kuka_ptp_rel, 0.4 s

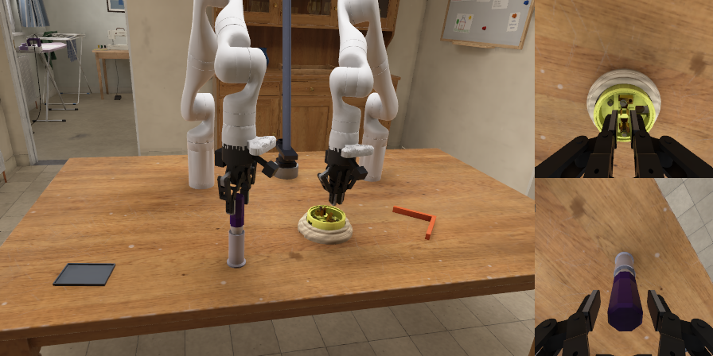R joints 13 33 8 87 -4 61 48, 555 -263 175, 0 0 -100, 79 -62 0, 57. L joints 53 38 26 91 -19 55 -35, 464 25 128, 1 0 -100, 24 -97 0, 14. Camera 1357 -371 578, -90 20 -39, 20 98 4

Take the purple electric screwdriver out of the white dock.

R: PTP_REL {A1 -0.13, A2 0.23, A3 -0.04, A4 0.32, A5 -0.03, A6 -0.56, A7 0.13}
